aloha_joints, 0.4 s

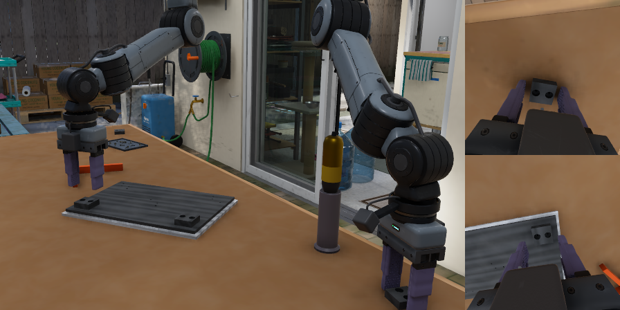R joints 0 -5 -8 76 21 -76 -30, 411 -184 71, 0 0 -100, 29 -96 0, 52. L joints 11 -2 50 60 23 -64 74, 331 488 15, 0 0 -100, 59 81 0, 56. Torso joints 648. Base. Camera 1005 689 400, -76 -60 -26, -62 78 1
[0.196, -0.042, 0.866, 1.046, 0.396, -1.113, 1.296, 0.59, 0.003, -0.091, -0.134, 1.324, 0.370, -1.318, -0.518, 0.55, 0.648, 0.000, 0.000, 0.000]

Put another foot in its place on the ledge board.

[0.196, -0.042, 0.866, 1.046, 0.396, -1.113, 1.295, 0.17, 0.003, -0.091, -0.133, 1.324, 0.370, -1.318, -0.518, 0.55, 0.648, 0.000, 0.000, 0.000]
